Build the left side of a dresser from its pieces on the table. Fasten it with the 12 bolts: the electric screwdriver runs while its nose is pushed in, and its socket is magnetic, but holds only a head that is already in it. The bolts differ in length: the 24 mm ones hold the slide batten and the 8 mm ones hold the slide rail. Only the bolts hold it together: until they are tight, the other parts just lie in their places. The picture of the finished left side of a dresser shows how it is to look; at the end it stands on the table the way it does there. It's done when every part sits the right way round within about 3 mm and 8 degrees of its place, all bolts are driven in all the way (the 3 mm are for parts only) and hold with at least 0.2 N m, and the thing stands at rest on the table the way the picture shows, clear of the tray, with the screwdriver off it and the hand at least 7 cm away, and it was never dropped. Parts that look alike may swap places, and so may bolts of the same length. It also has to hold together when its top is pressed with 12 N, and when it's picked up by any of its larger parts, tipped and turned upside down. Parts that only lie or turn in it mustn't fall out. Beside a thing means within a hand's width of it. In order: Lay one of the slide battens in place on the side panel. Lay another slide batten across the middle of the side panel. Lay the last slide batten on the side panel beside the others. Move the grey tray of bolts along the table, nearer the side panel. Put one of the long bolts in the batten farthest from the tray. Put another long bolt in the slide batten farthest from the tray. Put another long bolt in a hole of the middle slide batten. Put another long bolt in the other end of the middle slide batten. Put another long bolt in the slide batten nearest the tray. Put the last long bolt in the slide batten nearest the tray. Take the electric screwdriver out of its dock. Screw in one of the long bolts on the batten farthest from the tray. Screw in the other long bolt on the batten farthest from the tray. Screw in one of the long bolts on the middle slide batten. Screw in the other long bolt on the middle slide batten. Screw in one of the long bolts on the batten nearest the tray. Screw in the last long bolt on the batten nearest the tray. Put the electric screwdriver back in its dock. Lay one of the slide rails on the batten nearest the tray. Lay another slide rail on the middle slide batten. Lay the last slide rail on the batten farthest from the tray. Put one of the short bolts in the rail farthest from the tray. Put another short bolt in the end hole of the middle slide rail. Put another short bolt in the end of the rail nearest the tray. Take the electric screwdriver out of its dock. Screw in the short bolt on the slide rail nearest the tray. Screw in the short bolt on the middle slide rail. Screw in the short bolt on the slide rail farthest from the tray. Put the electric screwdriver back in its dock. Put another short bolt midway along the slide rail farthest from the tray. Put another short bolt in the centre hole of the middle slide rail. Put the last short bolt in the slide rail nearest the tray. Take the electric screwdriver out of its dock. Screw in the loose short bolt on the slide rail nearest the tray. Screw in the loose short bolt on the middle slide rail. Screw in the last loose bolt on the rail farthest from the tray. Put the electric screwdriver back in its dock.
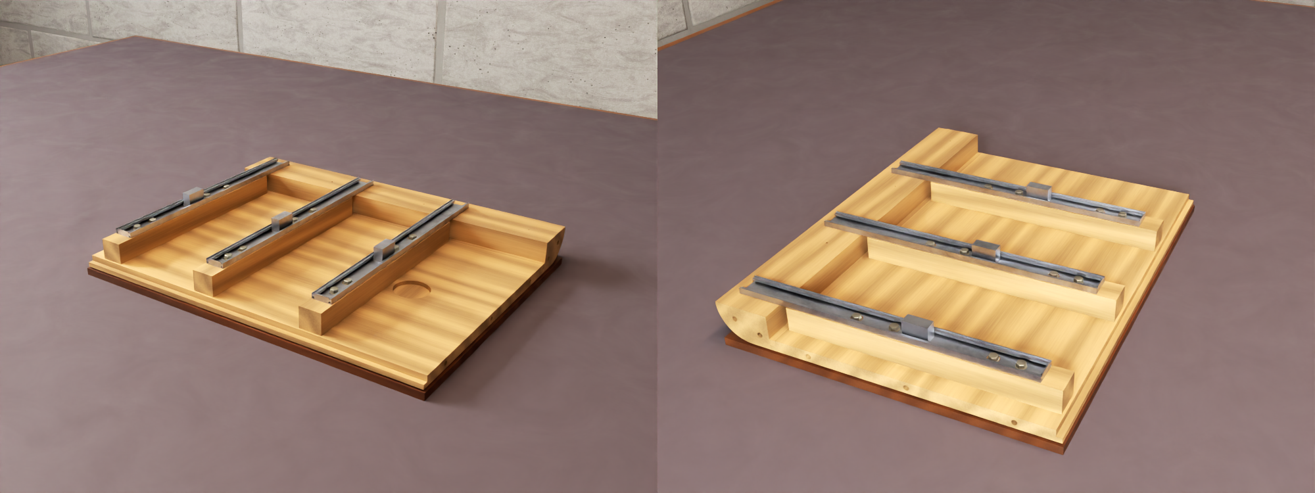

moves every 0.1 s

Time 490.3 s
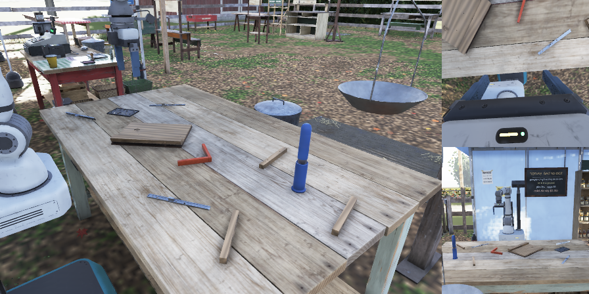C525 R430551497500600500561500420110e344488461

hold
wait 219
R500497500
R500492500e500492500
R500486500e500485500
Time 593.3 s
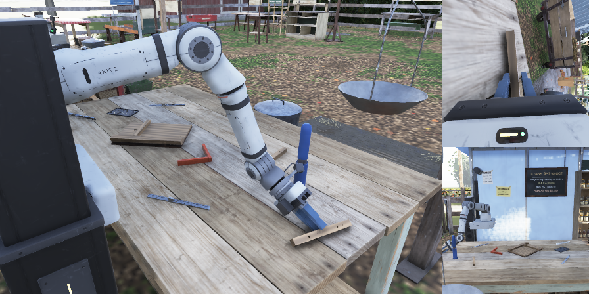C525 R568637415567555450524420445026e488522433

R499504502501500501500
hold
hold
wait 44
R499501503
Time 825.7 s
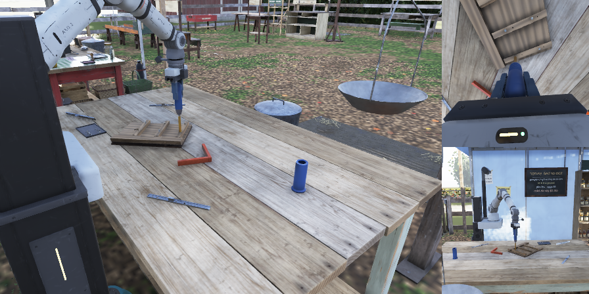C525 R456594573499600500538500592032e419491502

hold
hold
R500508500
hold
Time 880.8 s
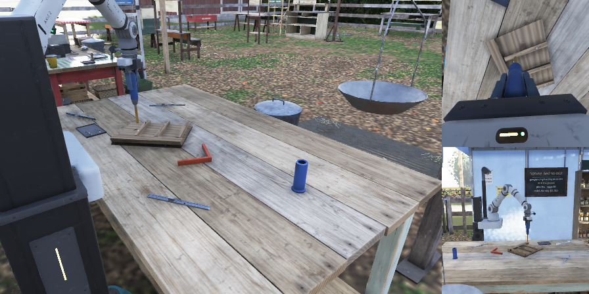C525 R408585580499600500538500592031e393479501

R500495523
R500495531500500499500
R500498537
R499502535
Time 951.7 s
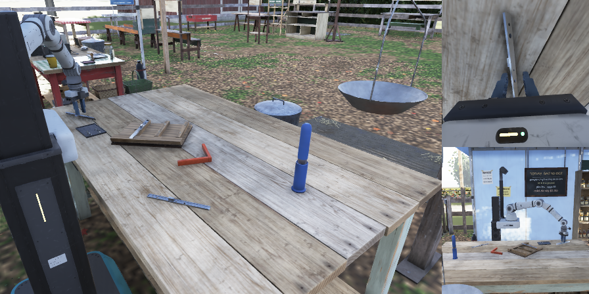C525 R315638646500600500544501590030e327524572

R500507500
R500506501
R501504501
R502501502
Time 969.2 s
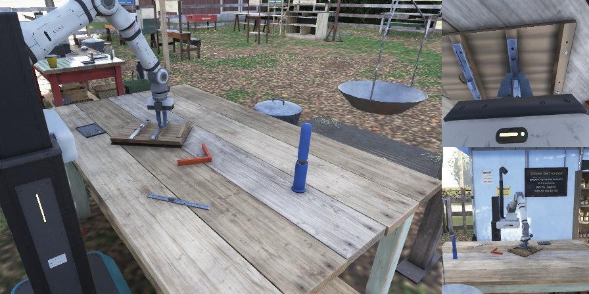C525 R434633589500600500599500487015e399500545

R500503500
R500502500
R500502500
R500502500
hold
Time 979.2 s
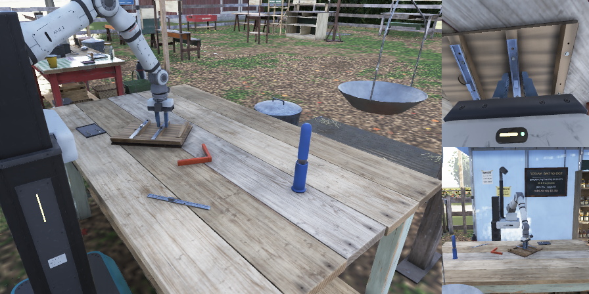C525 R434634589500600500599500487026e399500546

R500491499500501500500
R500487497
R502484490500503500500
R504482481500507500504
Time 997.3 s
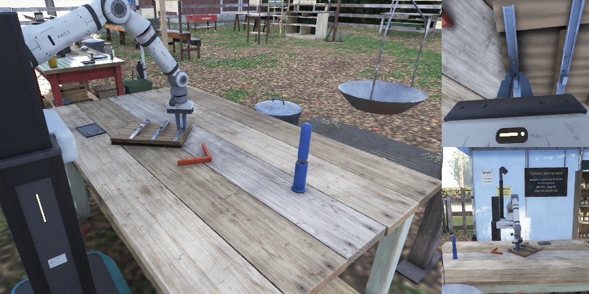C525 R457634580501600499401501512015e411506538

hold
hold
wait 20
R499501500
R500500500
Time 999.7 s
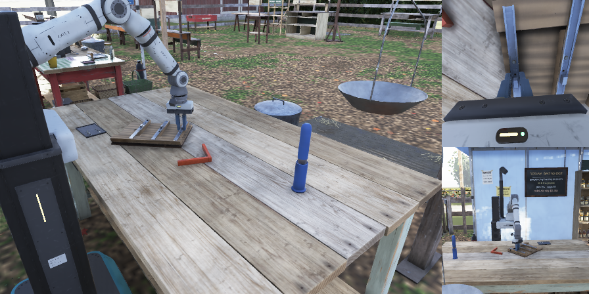C525 R457634580501600499401501512015e411506538

hold
R500501500500500500515
R500501500500500500510
hold
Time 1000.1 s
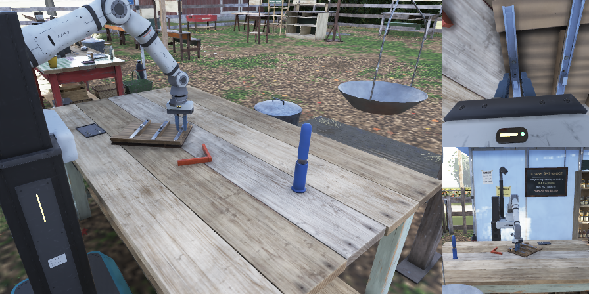C525 R457634580501600499401501512027e411506538

hold
R500499500
hold
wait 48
R500499500
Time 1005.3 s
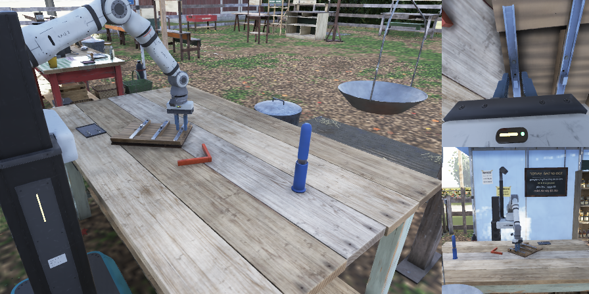C525 R457634580501600500401501512025e411506538

R500497500
R499494500
R499489500
R497486501501499501500
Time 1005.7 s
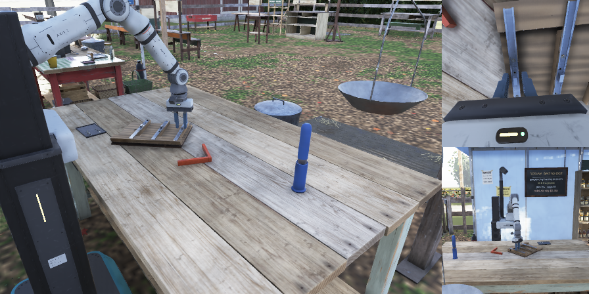C525 R457630580501600500401501512025e411504537

R492484502501496503500
R485485502502493505500
R477488504503489507500
R471491505504487509500
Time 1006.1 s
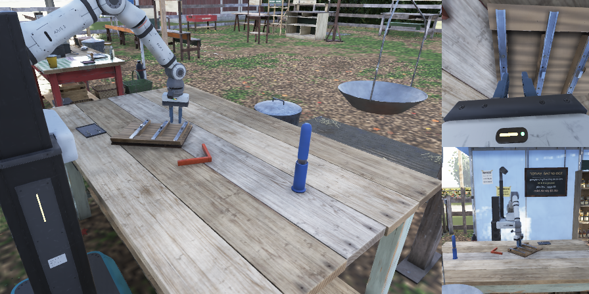C525 R451625581494600502400494502025e408499536

R468493505504486510500
R468494505504485510500
R468495504504485511500
R468496504504485511500
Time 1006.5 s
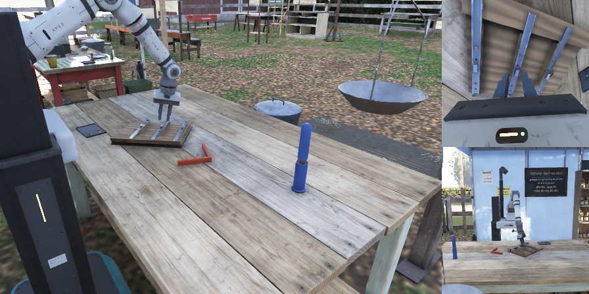C525 R435622583476597505405478477025e406496537

R468495505504485510500
R468495504504485510500
R467495504504485511500
R467496504504485511500
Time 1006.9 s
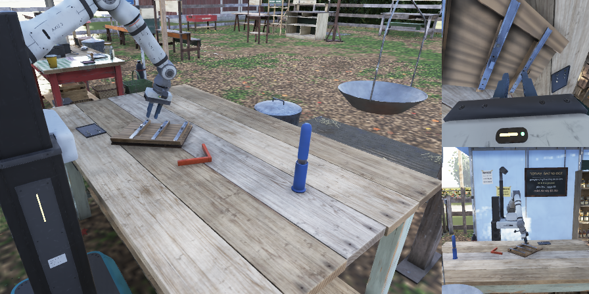C525 R421620585460592504418466454025e404495539

R468497504504485511500
R469497504504485510500
R470497504504485510500
R469498503504485511500
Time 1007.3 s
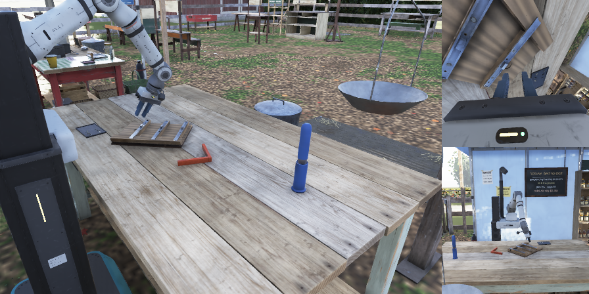C525 R408619587447585498436459435025e401497542

R470500502504485511500
R470501502504485510500
R469502503504485510500
R468503503504485510500
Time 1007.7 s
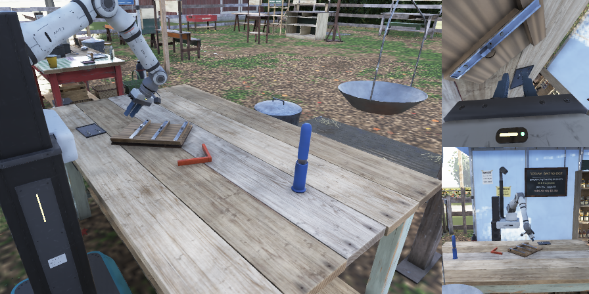C525 R394620588436576490459455421025e398501547

R468503503504485510500
R468504503504485511500
R470505503504485511500
R471506502504485510500
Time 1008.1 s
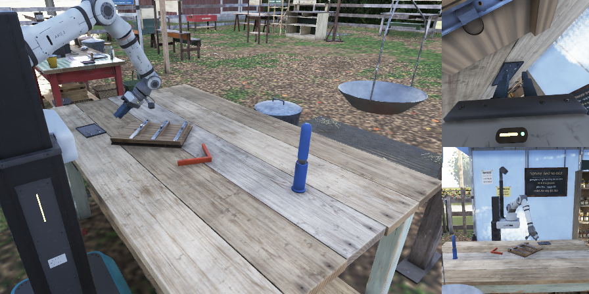C525 R381622589428566478486456411025e394508554

R471506501504485510500
R471506502504485510500
R470507502504485510500
R470508501504485510500
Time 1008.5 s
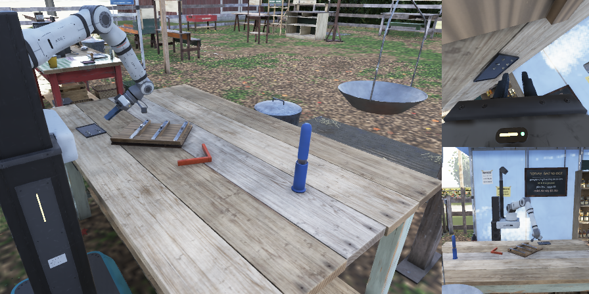C525 R368625590426557465513461409025e388515560

R470509500504485511500
R470509501504485511500
R470509502504486510500
R471510502504486510500
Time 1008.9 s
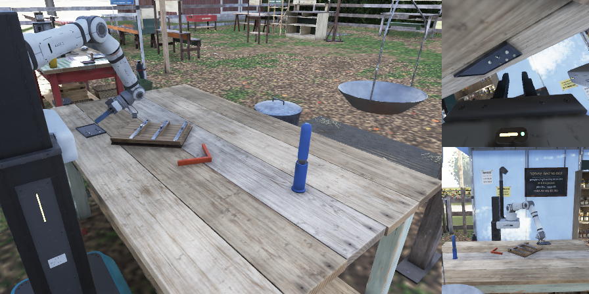C525 R357628591426549453536469412025e379525566

R472510502504485510500
R475511503504486509500
R479510503503489507500
R484509502502492506500
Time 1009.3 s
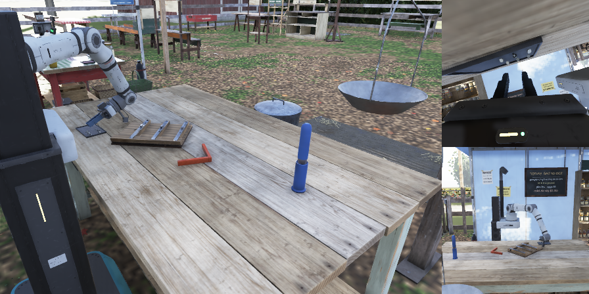C525 R345633592432542440558481421025e371535571

R491507501501495504500
R496505500
hold
hold
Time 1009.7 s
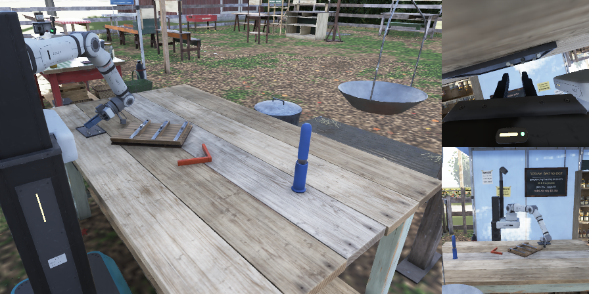C525 R343635592432540438561483422025e368539572

R500500500501500500500
hold
R500500500500500500500
hold
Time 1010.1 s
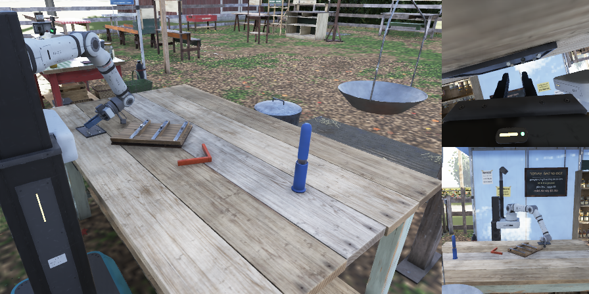C525 R343635592432540438561483422025e368539572

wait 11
R500500500500500500486
hold
hold
hold
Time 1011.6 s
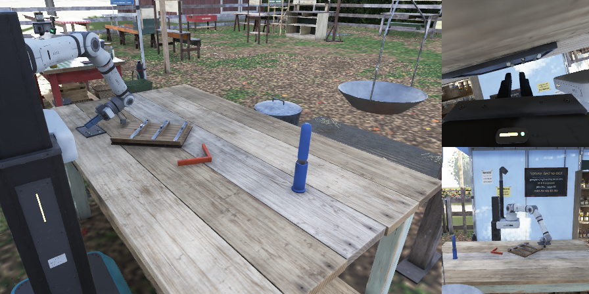C525 R343635592432540438561483422011e368539572

hold
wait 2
R499502500
R499504500
R498507501
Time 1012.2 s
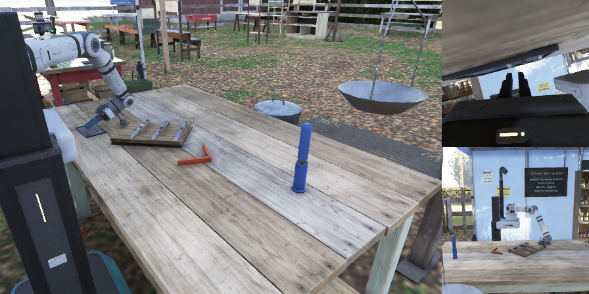C525 R343636592432540438561483422011e368540572

R499507501
R499507500
R500505500
R500504500
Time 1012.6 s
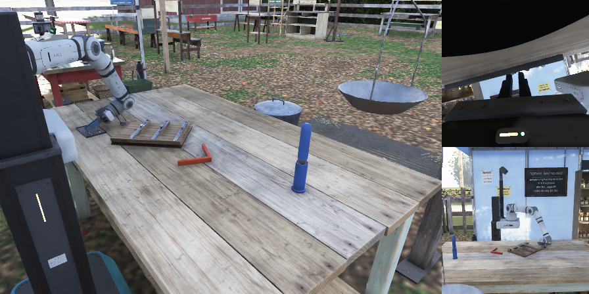C525 R342639592432540438561483422011e368543572

hold
hold
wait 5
R500501500500500500496
hold
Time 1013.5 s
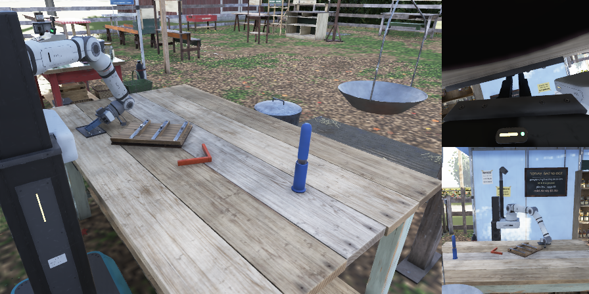C525 R342639592432540438561483422011e368543572

hold
R500500499500500499497
hold
hold
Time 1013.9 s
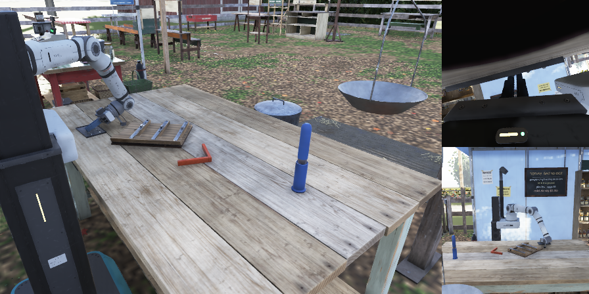C525 R342639592432541439560483422004e368543572

R500500500500500500504
hold
hold
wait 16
R500499500500500500490
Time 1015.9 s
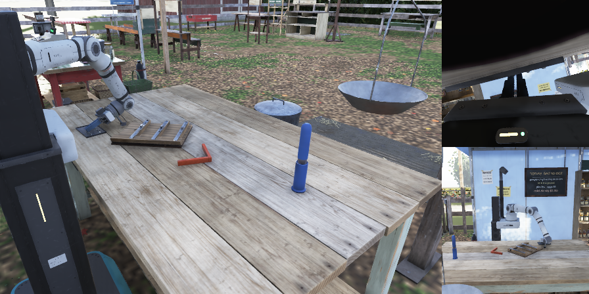C525 R342639592432540438560483422005e368543572

R500497500
R502492499
R505488499501499500500
R514485499504497499500
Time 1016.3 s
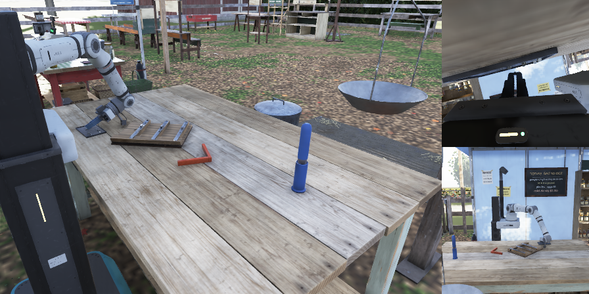C525 R344636592433541438561484423004e368540572

R525483501506495497500
R535482501508493496500
R543482502511491496500
R548483503512490495500
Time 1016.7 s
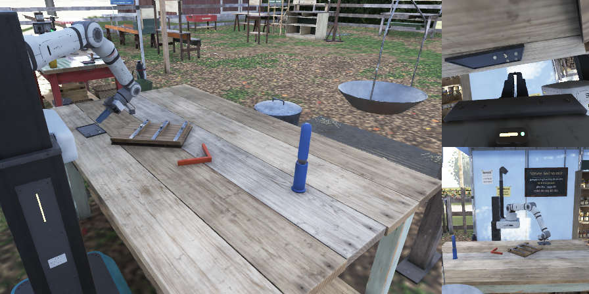C525 R360628593442554439569491428004e373530569

R551484503513490495500
R551485502513490495500
R552486502513490494500
R552488503513489494500
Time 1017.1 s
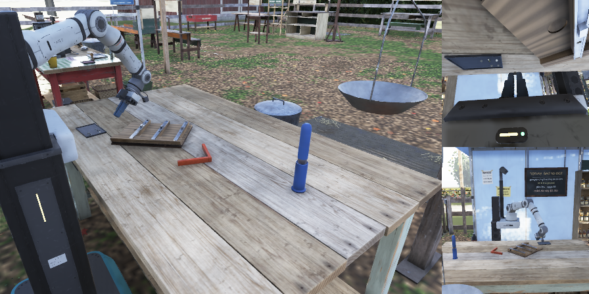C525 R382622594456569443578498438004e381520565

R553491503513489494500
R553493503513489494500
R553495504513489494500
R554498505514489494500
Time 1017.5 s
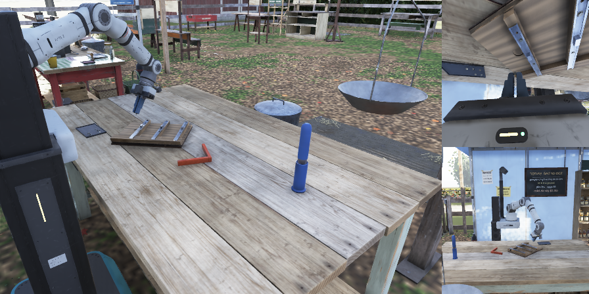C525 R405619596471583452587503451004e387514560

R555501504514490495500
R555502504514490495500
R555503505513489494500
R555504506513489493500
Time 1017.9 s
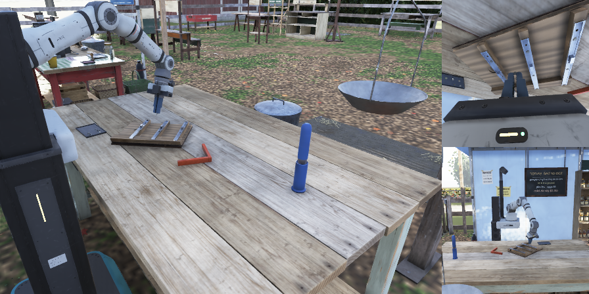C525 R429620597484593466594504466004e395513554

R555507506514490494500
R554509506514490494500
R551510506513490494500
R543511505512491495500
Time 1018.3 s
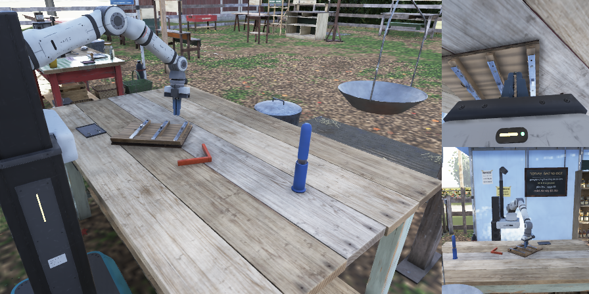C525 R450623600494598481598502480004e404516550

R533512504509493496500
R522510503506496497500
R511508502503498499500
R503503501502499500500
